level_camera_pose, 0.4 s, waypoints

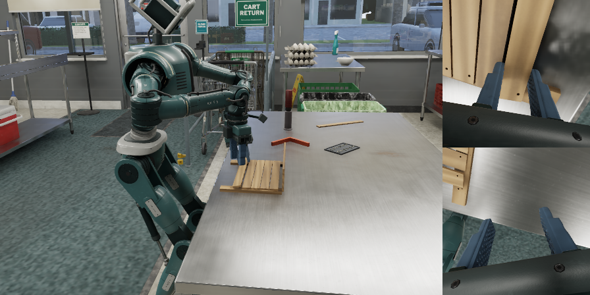R 44 458 1259, 0 100 0, 38 1 -93, 56. L 82 600 1626, 21 98 -3, -96 21 16, 30. Base. Camera 631, -1 32 95, 100 2 0
R511615565500600500538501407056 L520650657521598497404521516030 B500500500

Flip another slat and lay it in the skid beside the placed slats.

L520651657521598497404521516000
